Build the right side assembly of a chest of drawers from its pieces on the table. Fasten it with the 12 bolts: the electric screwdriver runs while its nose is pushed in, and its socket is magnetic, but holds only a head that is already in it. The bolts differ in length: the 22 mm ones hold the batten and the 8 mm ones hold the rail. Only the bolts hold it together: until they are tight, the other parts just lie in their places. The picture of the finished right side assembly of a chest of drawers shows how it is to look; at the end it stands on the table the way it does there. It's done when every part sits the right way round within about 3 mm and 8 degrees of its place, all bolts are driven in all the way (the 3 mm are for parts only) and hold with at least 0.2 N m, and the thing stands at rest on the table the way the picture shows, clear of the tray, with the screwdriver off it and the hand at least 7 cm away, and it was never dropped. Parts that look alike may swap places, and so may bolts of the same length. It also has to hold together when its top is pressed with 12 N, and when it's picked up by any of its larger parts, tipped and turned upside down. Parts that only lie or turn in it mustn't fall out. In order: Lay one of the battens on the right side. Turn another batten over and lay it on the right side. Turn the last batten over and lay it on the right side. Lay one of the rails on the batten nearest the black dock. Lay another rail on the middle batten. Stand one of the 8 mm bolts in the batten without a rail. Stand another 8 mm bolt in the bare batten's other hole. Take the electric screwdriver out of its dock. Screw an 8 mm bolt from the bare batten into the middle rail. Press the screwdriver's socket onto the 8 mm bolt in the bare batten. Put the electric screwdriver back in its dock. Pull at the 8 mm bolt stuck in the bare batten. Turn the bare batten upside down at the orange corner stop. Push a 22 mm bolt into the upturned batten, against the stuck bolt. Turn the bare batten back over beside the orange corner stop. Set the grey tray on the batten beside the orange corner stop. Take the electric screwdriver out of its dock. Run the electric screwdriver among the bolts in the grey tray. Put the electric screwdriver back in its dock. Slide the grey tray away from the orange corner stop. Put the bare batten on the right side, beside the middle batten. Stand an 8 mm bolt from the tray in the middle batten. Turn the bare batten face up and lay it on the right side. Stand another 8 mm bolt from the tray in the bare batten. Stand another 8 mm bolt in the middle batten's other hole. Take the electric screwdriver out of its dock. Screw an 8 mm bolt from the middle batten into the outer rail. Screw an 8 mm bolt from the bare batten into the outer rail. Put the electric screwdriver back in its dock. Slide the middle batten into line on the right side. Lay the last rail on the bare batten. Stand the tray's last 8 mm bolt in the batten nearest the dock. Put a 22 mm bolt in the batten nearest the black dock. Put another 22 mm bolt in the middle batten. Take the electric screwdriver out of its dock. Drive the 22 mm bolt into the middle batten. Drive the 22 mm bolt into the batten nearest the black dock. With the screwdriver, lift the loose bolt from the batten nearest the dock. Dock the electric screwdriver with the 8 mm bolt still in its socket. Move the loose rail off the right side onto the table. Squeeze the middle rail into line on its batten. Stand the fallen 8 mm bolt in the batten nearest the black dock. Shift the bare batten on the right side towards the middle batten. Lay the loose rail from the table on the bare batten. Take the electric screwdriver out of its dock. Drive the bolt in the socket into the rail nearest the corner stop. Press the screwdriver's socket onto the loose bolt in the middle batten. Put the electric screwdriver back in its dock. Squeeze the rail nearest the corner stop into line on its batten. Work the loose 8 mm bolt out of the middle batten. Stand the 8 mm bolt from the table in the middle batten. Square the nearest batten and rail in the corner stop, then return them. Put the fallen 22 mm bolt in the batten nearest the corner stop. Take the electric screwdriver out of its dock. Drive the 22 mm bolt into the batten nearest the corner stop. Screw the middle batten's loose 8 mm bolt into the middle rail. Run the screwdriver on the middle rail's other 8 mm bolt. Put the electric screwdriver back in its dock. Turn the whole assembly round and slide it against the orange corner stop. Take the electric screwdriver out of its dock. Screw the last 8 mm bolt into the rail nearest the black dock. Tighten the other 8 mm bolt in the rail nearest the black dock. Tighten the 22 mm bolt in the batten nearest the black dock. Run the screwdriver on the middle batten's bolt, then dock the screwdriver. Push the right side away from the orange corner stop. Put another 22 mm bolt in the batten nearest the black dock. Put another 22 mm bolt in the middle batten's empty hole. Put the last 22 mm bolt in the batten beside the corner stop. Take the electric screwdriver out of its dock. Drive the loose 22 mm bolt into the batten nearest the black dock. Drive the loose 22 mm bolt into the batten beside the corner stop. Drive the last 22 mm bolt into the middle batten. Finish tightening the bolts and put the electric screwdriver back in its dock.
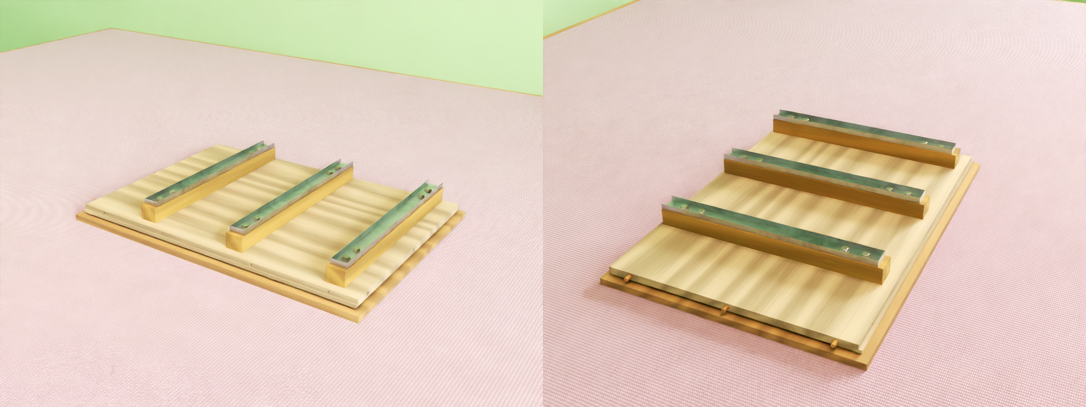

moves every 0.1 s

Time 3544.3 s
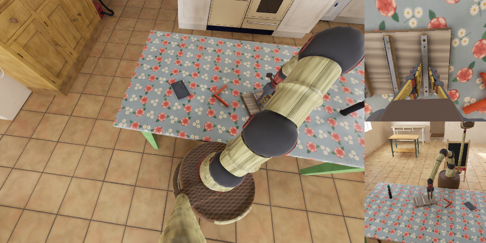C566 R630704376500600500403500477021e585559319

hold
hold
hold
hold
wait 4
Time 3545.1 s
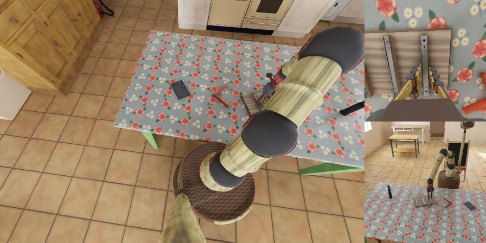C566 R630704376500600500403500477021e585559319

hold
hold
hold
hold
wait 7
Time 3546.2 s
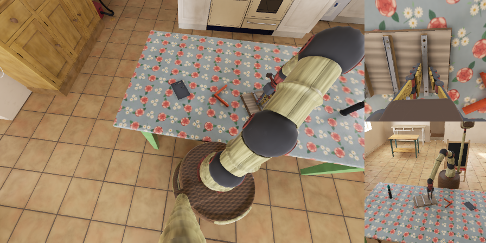C566 R630704376500600500403500477021e585559319

hold
hold
hold
hold
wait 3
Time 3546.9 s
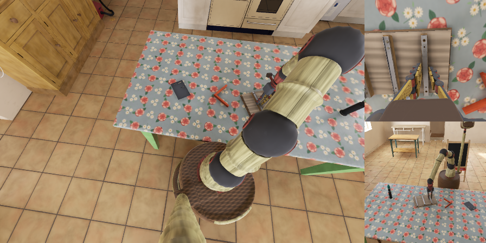C566 R630704376500600500403500477021e585559319

hold
hold
hold
hold
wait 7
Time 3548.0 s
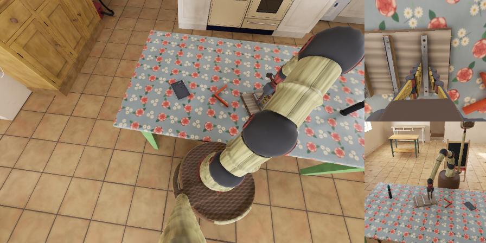C566 R630704376500600500403500477021e585559319

hold
hold
hold
hold
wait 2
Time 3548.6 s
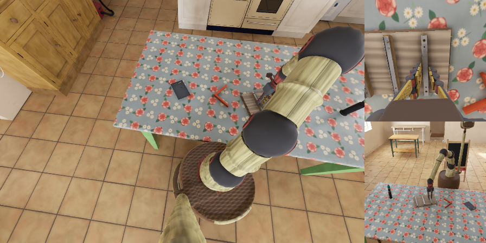C566 R630704376500600500403500477021e585559319

hold
hold
hold
hold
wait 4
